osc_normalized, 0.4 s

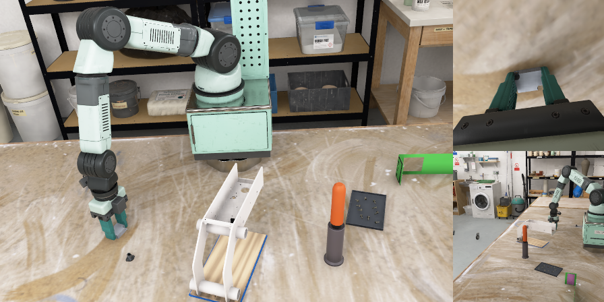R 360 -319 772, 0 0 -100, -92 40 0, 42. Camera 1247 88 1579, -84 -8 -54, -4 100 -8

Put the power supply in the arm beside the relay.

[-0.001, 0.000, 0.094, 0.000, 0.000, 0.000, 0.32]
